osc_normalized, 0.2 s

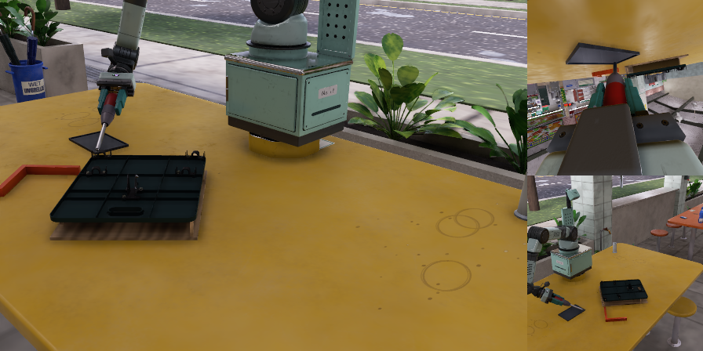R 283 -385 78, 66 57 -49, -66 75 0, 35. Camera 1030 854 479, -69 -61 -39, -67 74 2

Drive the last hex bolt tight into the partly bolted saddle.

[0.015, 0.015, -0.004, 0.000, 0.000, 0.000, 0.46]
